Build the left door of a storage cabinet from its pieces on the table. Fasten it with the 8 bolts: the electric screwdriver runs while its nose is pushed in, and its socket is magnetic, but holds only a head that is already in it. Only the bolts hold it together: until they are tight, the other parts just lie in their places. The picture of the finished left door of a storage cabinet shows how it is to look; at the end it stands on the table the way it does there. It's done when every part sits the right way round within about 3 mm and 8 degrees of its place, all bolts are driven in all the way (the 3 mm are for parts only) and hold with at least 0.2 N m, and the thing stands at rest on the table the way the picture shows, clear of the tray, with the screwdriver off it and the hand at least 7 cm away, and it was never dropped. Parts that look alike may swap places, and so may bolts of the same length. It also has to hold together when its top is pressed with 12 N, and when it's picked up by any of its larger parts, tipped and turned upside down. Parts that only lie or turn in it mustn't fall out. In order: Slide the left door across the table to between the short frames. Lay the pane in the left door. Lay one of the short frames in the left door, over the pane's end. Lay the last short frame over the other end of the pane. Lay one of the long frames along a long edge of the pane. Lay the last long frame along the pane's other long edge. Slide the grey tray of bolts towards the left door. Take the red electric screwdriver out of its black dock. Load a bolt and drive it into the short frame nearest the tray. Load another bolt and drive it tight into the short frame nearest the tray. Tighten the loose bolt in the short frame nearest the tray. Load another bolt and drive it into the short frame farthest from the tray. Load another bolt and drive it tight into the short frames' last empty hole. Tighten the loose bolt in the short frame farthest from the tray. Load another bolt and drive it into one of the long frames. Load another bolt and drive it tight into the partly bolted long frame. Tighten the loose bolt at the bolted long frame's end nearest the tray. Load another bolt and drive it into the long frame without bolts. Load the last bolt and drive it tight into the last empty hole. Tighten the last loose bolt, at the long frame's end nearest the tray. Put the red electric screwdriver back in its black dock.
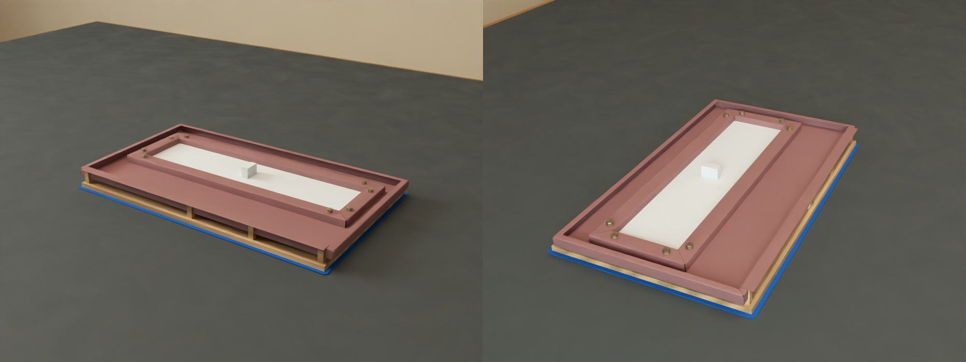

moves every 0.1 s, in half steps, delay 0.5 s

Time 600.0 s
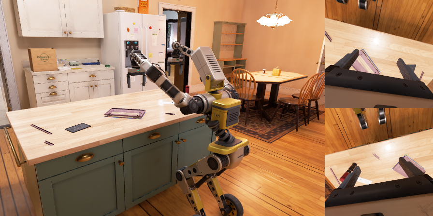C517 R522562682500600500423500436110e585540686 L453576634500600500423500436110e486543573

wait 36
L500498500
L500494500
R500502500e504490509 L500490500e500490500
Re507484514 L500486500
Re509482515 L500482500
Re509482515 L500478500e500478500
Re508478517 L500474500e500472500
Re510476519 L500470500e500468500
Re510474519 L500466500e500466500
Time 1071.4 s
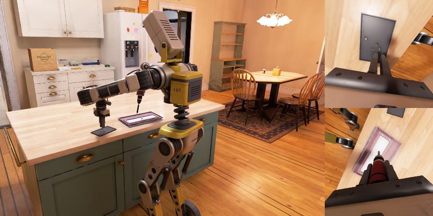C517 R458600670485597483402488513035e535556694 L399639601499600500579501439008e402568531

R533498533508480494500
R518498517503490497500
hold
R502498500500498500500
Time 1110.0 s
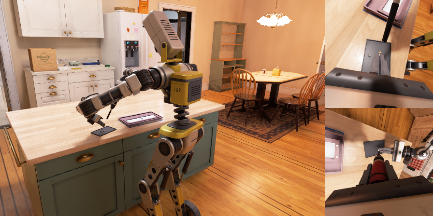C517 R416601630464582456470445422035e503566680 L399639610543574552577500436002e407577520

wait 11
L502498500
L503492503
L506484508
L513474514
L515472514
L510478511
L506484508
L505490503
R500498500498504500500 L504496501
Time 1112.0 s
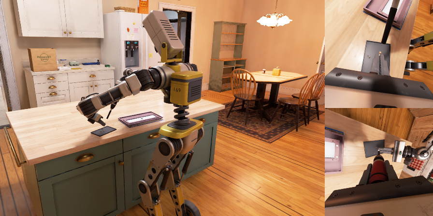C517 R416601630464582456470445422035e503566680 L400638611543574552577500436002e407577520

R500498500493512494500 L501498502
R500498498489524487500 L499498504
R499500498483540479500 L497496503
R499500498478550474500 L498494501
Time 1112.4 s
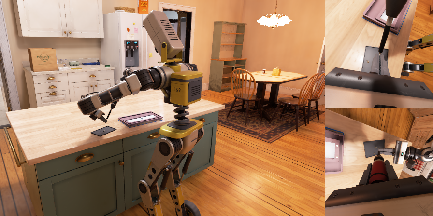C517 R416601630464582456470445422035e503566680 L402633613543574552577500436002e406575520

R500500498474556471500 L500492500
R502500499473558468500 L502494499
R500502500473558468500 L504496501
R500502500473558468500
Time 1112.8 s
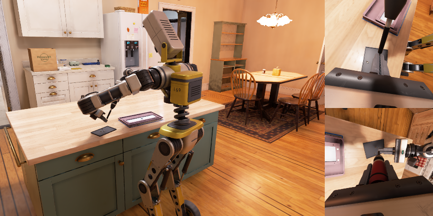C517 R416600630463582456460443428035e503565680 L403632613543574552577500436002e406575520

R500502498473558468500 L503498505
R500500498475558469500 L501496504
R499500498475558469500
R499500498473558470500
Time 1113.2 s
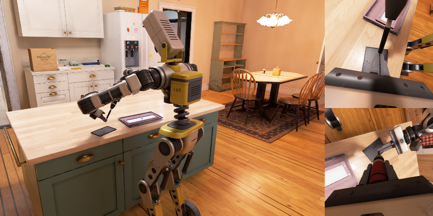C517 R416600630463582456424446463035e503566680 L402632613542574552577500436002e406575520

R500500498473558470500 L500498500
R500500498473556470500
R500500500474554471500
R500500500476550471500
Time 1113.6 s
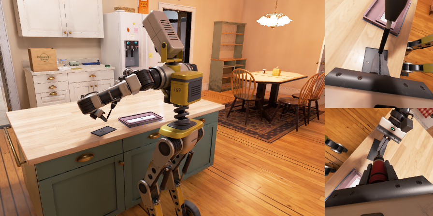C517 R416600630464582456407465511035e503566679 L402632613542574552577500436002e406575520

R500500498483540479500
R500500498489526487500
R500500498493512494500
hold
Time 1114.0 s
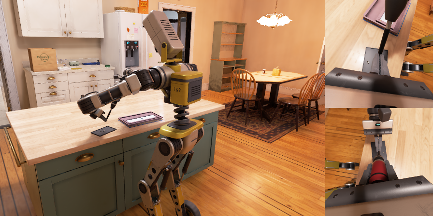C517 R416600630463582456417492555035e503566679 L402631613543574552577500436001e406575520

hold
R500500498500498500500
hold
hold
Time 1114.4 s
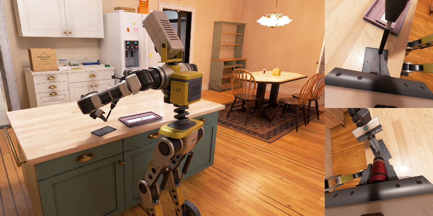C517 R416600630463582456438513577035e503566679 L402631613543574552577500436001e406575520

hold
hold
R500498500
hold
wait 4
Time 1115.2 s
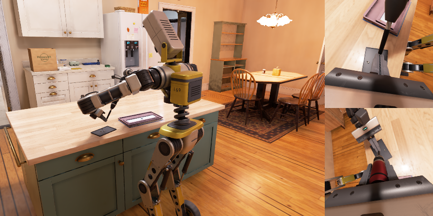C517 R416601630463582456439514578035e503566679 L402631613543574552577500436001e406575520

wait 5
L500502500500500500515
L500502500500500500508
hold
R500498500
hold
hold
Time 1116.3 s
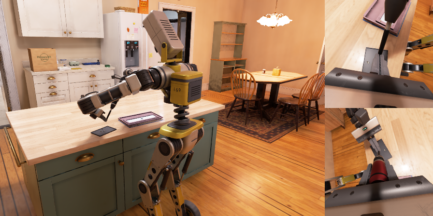C517 R416601630463582456439514578035e503566679 L402631614543574552577500436001e406575520

R501496502
R503492505
R506486508504496501500 L500500498496498499500
R514486510510488502500 L499502496492494500500
R523488514520476503500 L496506493484486500500
R531494516530462506500 L495510488471474499500
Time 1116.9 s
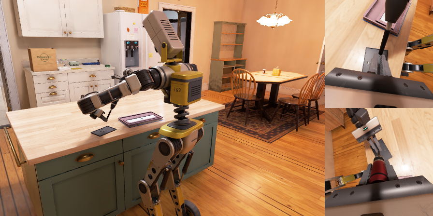C517 R416601630464582456439515578035e503566679 L402632614543574552577500436008e406575520

R535498515536450505500 L491512485461464498500
R539502516539444502500 L490512483454456501500
R541502517537442499500 L488512482454452503500
R541502519536440497500 L488514482455448505500
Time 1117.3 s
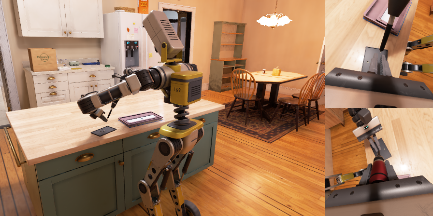C517 R418599631465583457435511575035e504565680 L402632613542575551578498438008e406574520

R539502518534438496500 L488514481458446510500
R537502516531436491500 L488512481462446513500
R537502516528438489500 L488510482465446514500
R533500515523446489500 L489508485469452515500
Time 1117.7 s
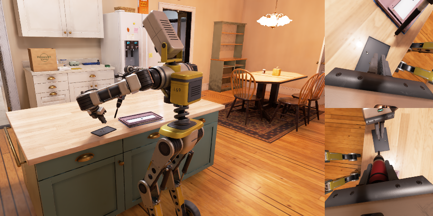C517 R425599635476592470413493548035e503559682 L400634610531588537591484463008e404571522

R526500513517458492500 L491506487478462515500e495490526
R516498508510472492500 L496504491485474511500
R510498502505484495500 L499500496493486504500
hold
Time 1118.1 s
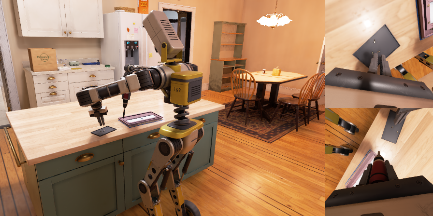C517 R434600639490599487401490500035e502554681 L398637606513598517599486507008e402568527

L498500500
hold
hold
hold
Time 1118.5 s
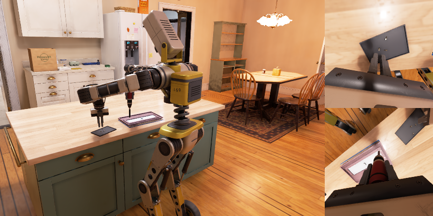C517 R440600642499600499406499467035e501551681 L396639603501600501593499537008e402566533

hold
hold
hold
R500498500
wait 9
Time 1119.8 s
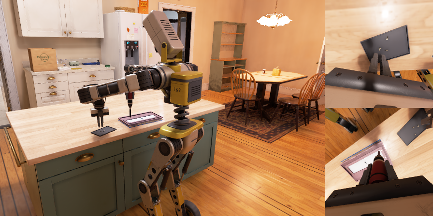C517 R440600642500600500406500465035e501551681 L396639603500600500592500539008e402566533

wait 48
R500508498 L500508498
R501520496 L500520498500496500500
R501530494 L502534499500494500500
R503534495 L504542499500494500500
R503524495 L504536499500494500500
R500510498 L500524500
R500502500 L500512500
R500502500 L500508500500500500492
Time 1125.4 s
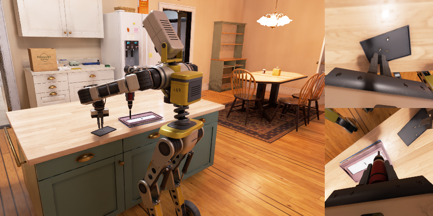C517 R440603641500600500406499465035e501552681 L396642603500600500591500540008e402567533

hold
hold
R500498498
R502498499
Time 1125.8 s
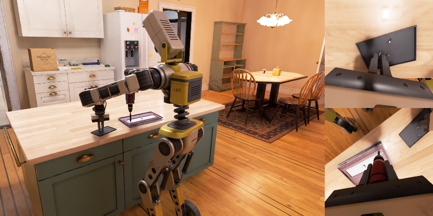C517 R441608640500600500406500465035e501554681 L396649603500600500590500543008e403571534

hold
R501498504
hold
R498500501
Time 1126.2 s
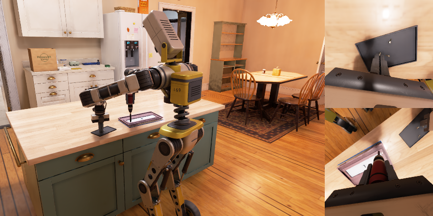C517 R441609640500600500406500465035e501555681 L396649603500600500590500543002e403571535

hold
R500500500
hold
hold
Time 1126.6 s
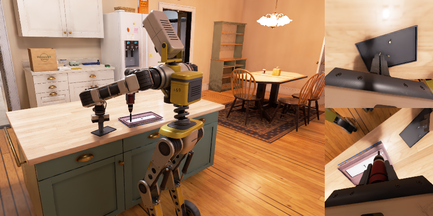C517 R441609641500600500406500465035e501555681 L396649603500600500590500543002e403571535

hold
hold
hold
hold
hold
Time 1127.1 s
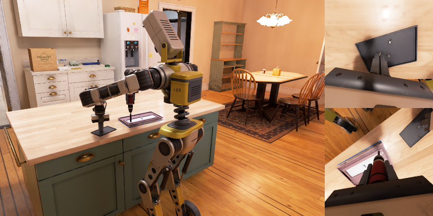C517 R441609641500600500406500465035e501555681 L396649603500600500590500543002e403571535

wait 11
L500498500
R500500500 L500490500
L500480502502506499500
R500500500 L501474504507514496500
L502476507515526491500
L504480509522538487500
R502498500 L504486509529548485500
L505492512535554486500
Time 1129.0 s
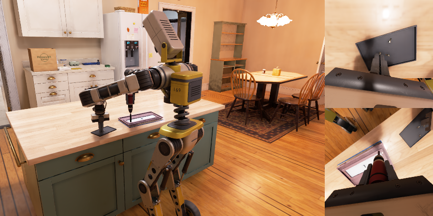C517 R441609641500600500406500465035e501555681 L396648603500600500590499543002e403571534

R500498502 L505494514538554489500
R496498501 L505492514542554490500
R496500499 L507492512545554495500
R499500498 L506492510546552497500
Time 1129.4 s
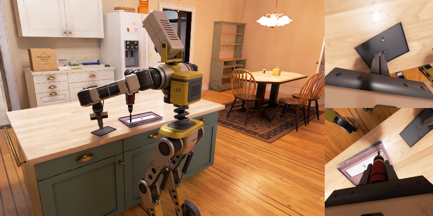C517 R441609641500600500406500465035e501555681 L397643604510599512597488520002e403569530

L506492510546546499500
R500500498 L504492509543540503500
L502494507532530504500
R500500500500500500500 L501496504520518503500
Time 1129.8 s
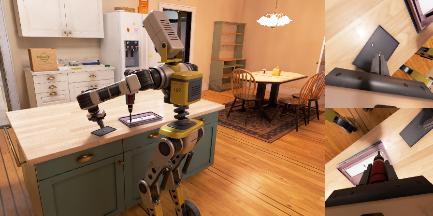C517 R441610641500600500406500465035e501555681 L398641607527590533595481474002e404571524

R500500500 L501498502510508501500
hold
L500500500
hold
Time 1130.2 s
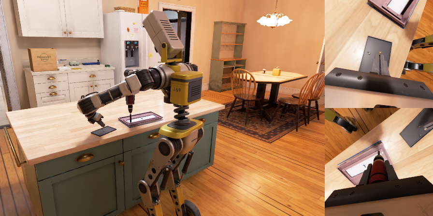C517 R441610641500600500406500465035e501555680 L399640609540577549581496441002e406575520

hold
hold
hold
hold
hold
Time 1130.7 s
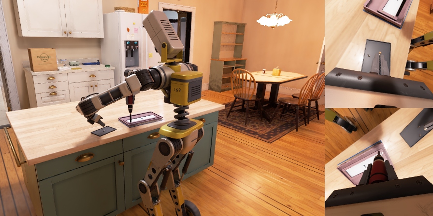C517 R441610641500600500406500465035e501555680 L399639610543574552577500436002e407577520

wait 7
R500502500
R500504500
R500506500
R500508500
R500508500
hold
hold
R500506500
hold
hold
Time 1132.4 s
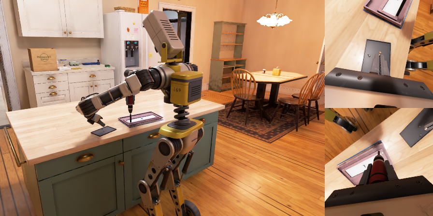C517 R441610641500600500406500465035e501555680 L399639610543574552577500436002e407577520

R500506500
hold
R502506500
hold
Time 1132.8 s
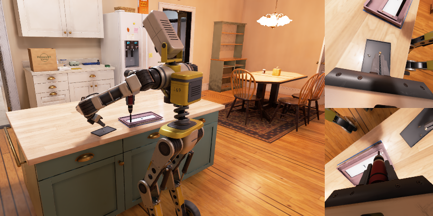C517 R441610641500600500406500465035e501555680 L399639610543574552577500436002e407577520

R500508500
hold
R500504500
R502498500
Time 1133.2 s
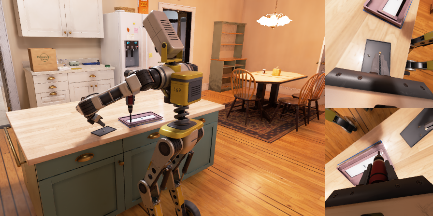C517 R441610641500600500406500465035e501555680 L399639610543574552577500436002e407577520

R502492500
R500486500
R500472500
R500454498
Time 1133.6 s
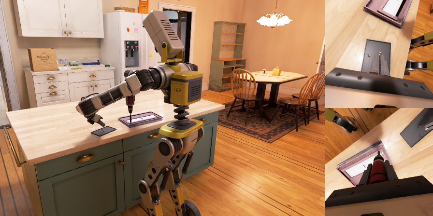C517 R441611641500600500406500465035e501556680 L399639610543574552577500436002e407577520

R500454498
R498464500
R500478502
hold
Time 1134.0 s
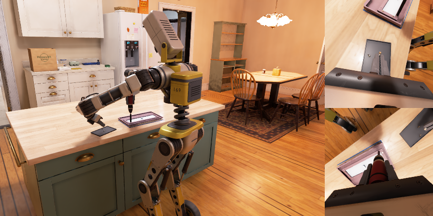C517 R441609641500600500406500465035e501555681 L399639610543574552577500436002e407577520

R500496500
hold
hold
hold
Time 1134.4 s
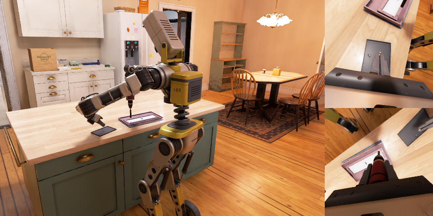C517 R441600641500600500406500465035e500551681 L399639610543574552577500436002e407577520

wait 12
R498498500500498502500
R494498499497494503500
R487498495492488506500
R474496489486476515500
R463496484480464522500
R454496480478456528500
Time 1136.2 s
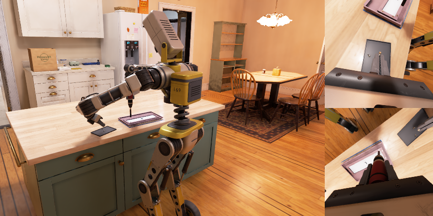C517 R441600641500600500407500464035e500550681 L399639610543574552577500436002e407577520

R448494478477450533500
R447494480480450538500
R449492483481454541500
R453494482484460537500
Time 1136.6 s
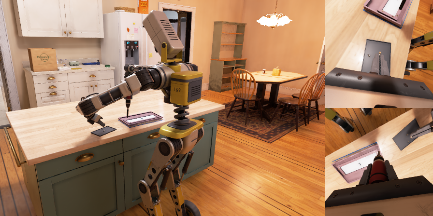C517 R436600639492599491413489452035e501552681 L399639610543574552577500436002e407577520

R461498482490468532500
R473502485494478523500
R484504492497488514500
R489506493
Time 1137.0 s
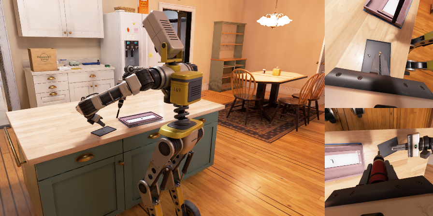C517 R425599635474592469442460429035e503558682 L399639610543574552577500436002e407577520

R495506495
R497504495
R499502498
hold
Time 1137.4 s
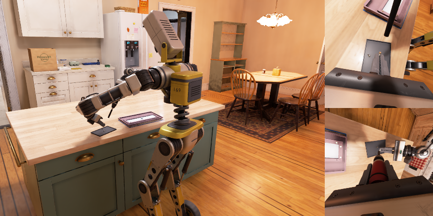C517 R417599631464582456468445423035e504564681 L399639610543574552577500436002e407577520

hold
hold
hold
hold
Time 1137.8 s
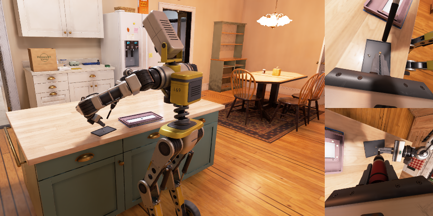C517 R416601630464582456470445422035e503565680 L399639610543574552577500436002e407577520

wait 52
L502496500
L505492503
L506484508
L509476513500502500500
L511474513
L510480511
L505486505
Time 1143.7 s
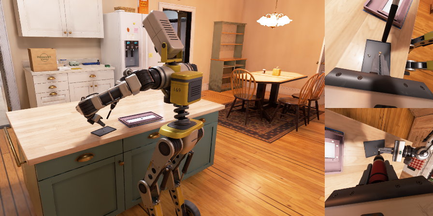C517 R416601630464582456470445422035e503565680 L399639610543574552577500436002e407577520

L503492503
R500498500498504500500 L503498503
R500498500493512494500 L501500502
R500498500487526486500 L500498502
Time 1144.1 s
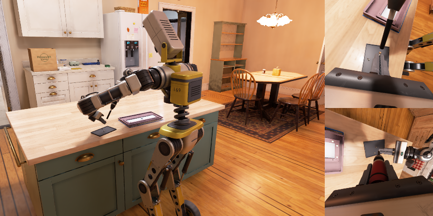C517 R416601630464582456470445422035e503565680 L401634612543574552577500436002e406576520

R500498498481542479500
R502498499476550471500 L500496500
R502498499475554469500 L502496500
R502498499475556469500 L502496500
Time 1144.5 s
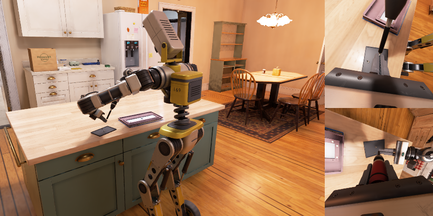C517 R416601630463582456469444423035e503565680 L402633613543574552577500436002e406575520

R502500500473558468500
R500500500473558468500 L504498501
R500500500473558468500 L501500502
R500498500475558469500
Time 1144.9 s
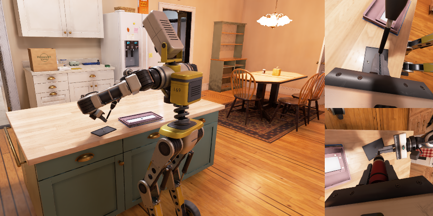C517 R416601630463582456440443444035e503566680 L402632613543574551577500436002e406575520

R500498500475558469500
R500498500473558468500 L500498500
R500498498473558468500e500494502
R500498498475556469500
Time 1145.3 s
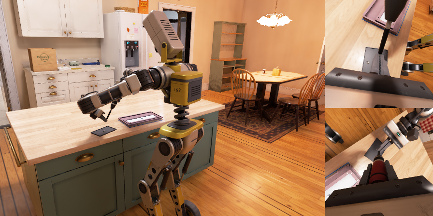C517 R416601630463582455412454488035e503566680 L403632613543574552577500436002e406575520

R500498498474554471500
R500498500478550474500
R500498500483538479500
R500500498489524487500
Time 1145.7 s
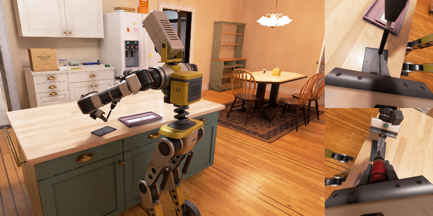C517 R416601630464582456409479535035e503566680 L403632614543574552577500436001e406575520

hold
R500500500498502500500
R500498500
hold
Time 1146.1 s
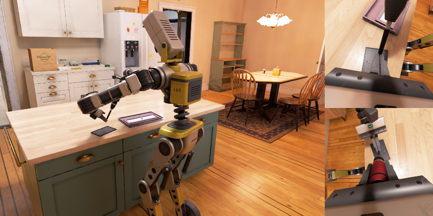C517 R416601630464582456430507571035e503565680 L402632614543574552577500436001e406575520

hold
hold
hold
hold
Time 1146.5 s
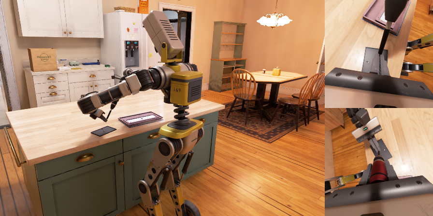C517 R416601630464582456439514578035e503565680 L402632613543574551577500436002e406575520

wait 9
L500500500500500500514
L500500500500500500507
hold
hold
hold
hold
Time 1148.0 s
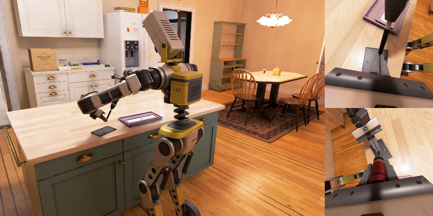C517 R416601630464582456439514578035e503565680 L402632613543574552577500436002e406575520

hold
R503494503
R507490506
R519486515504494501500 L500502498497500503500
R535486525510488502500 L497504495494502509500
R555488537518478503500 L496508493487506517500
R569492547524470504500 L494512490481510526500
